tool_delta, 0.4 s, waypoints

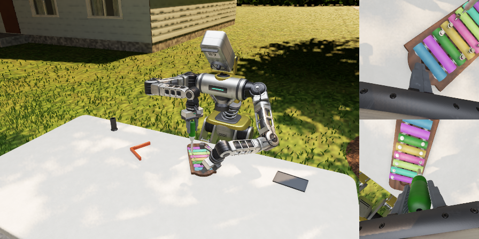R 56 663 1259, 0 100 0, -85 0 -53, 36. L 108 805 1087, -37 85 38, 72 0 69, 0. Base. Camera 835, -1 43 90, 100 2 0

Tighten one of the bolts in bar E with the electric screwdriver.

R499501503500500500490 L498500503500500500500 B500500500
